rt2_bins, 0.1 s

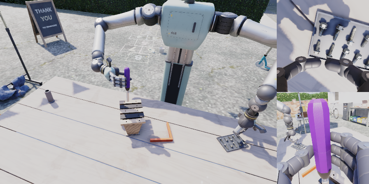R 548 -219 325, 34 94 0, 94 -34 0, 21, tips 0 -21 145, 23 18 146, 0 18 146, -23 18 146. L 445 450 47, -3 2 -100, 69 -72 -3, 5, tips 0 12 129, 23 -102 130, 0 -10 131, -23 -102 129. Base. Camera 1217 64 807, -75 -24 -61, -32 95 3

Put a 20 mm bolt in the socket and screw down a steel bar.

0 128 128 128 128 128 128 242 128 128 128 128 128 128 128 128 128 128 128 128 126 129 123 128 128 130 245 128 128 128 128 128 128 128 128 128 128 128 128 128 128 128
